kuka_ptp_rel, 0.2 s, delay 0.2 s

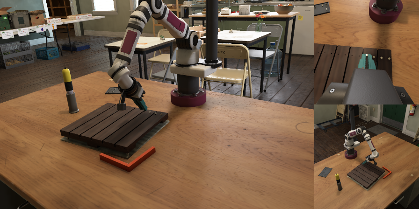R joints -2 49 92 -36 92 152, 299 -24 73, -60 -17 -78, -17 98 -8, 6. Camera 1049 673 506, -71 -59 -38, -62 78 -7

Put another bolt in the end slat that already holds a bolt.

PTP_REL {A1 0.11, A2 0.09, A3 0.10, A4 0.02, A5 -0.25, A6 0.06}
GRIP(0.0)
